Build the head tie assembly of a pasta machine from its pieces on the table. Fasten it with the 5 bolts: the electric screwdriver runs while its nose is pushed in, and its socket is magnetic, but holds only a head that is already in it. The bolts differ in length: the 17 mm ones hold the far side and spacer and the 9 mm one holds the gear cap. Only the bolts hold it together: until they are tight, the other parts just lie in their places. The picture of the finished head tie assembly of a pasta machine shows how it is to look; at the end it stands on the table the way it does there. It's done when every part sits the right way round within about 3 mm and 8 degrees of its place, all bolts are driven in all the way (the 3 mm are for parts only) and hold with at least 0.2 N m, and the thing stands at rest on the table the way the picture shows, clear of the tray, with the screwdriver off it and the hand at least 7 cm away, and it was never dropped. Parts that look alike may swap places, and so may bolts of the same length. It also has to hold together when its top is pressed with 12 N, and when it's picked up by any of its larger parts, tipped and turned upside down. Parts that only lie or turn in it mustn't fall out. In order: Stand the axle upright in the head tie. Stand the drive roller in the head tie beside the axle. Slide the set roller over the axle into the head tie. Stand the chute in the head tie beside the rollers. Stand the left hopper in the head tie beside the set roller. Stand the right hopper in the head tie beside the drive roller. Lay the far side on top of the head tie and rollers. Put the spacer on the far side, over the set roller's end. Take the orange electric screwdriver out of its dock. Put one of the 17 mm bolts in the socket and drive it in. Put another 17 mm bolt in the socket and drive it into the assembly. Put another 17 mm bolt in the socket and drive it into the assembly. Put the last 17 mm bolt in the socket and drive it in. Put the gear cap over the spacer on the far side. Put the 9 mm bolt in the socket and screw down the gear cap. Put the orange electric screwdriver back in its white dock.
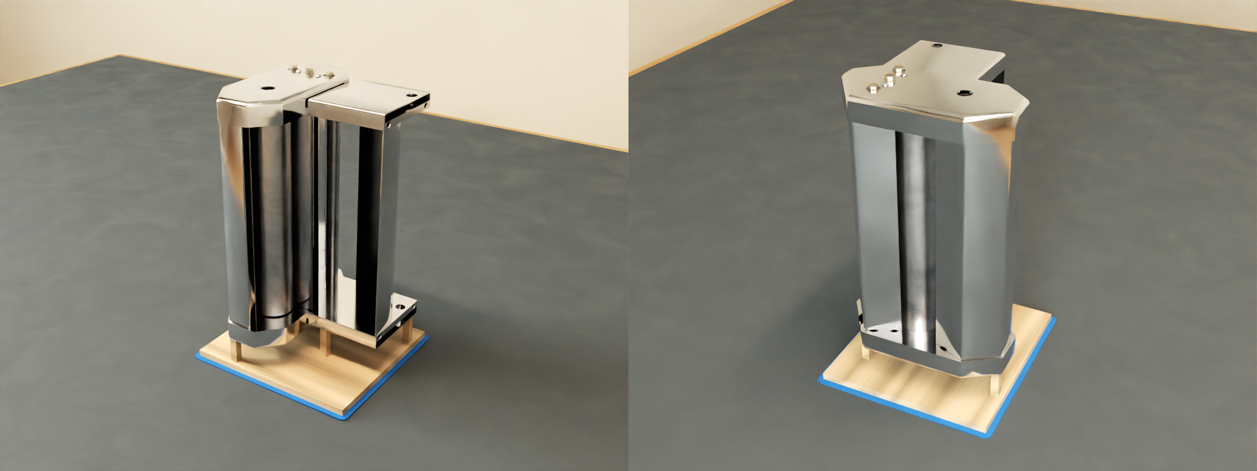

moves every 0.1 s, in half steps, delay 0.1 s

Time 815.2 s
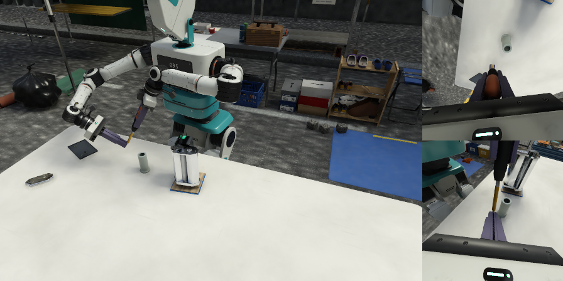C535 R397693526580560496493502400002e345643605 L413665526451587502518512402029e511606486

L497500500493516501500
L500500500484530500500
L501500502479536503500e501492502
L501500502477538501500
L501500502479540500500
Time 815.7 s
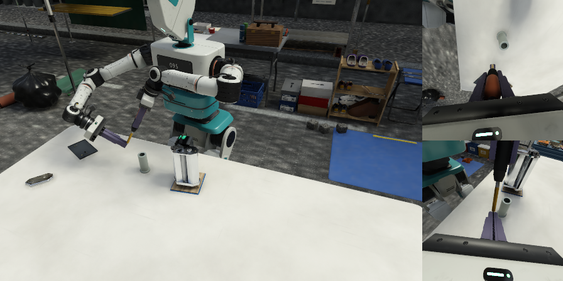C535 R396693526580560496493502400002e345643605 L413665526450587502499502400029e511605486

L500500500479540500500
L501500502477538501500
L500500503477538501500
L500500503479540500500
L501500502480540501500
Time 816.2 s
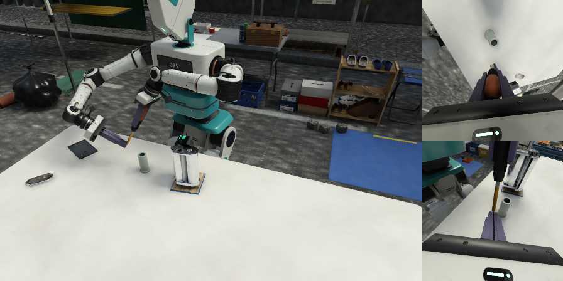C535 R396693526580560496493502400002e345643605 L413665526450586502462480410029e510605486

L501500502480540501500
L500500503479538500500
L501498504479538500500
L503500503480540501500e503494503
L501500502482538500500
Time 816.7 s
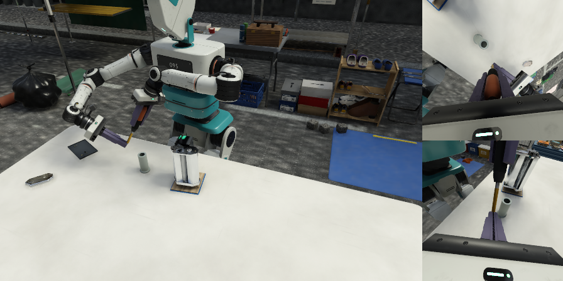C535 R397693526580560496493502400001e345643605 L413665526450587502433463436029e510605486

L501498502483534502500
L500496503493516501500
L500498503507492499500
L500498503511484498500
L501498502510486499500
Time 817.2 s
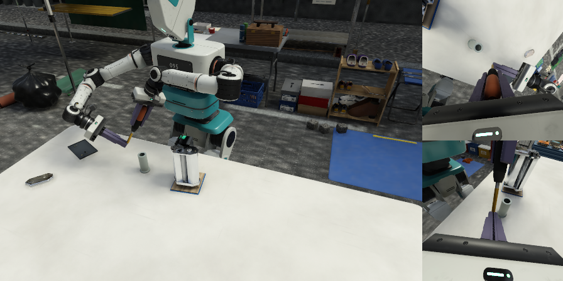C535 R397693526580560496493502400002e345643605 L413665526450586502423456453029e510604486

L503498500507492499500
hold
L501498502
hold
hold
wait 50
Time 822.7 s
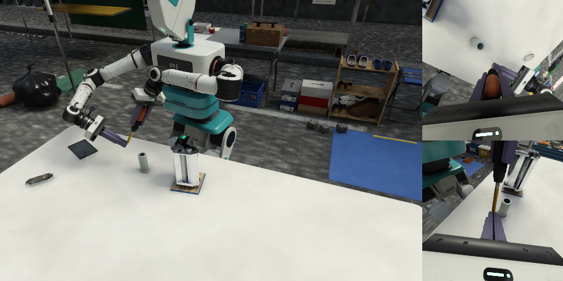C535 R397693526580560496493502400002e345643605 L413665526450586502427459446029e510604486

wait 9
R500502500500500500514
R500502500500500500510
hold
hold
hold
hold
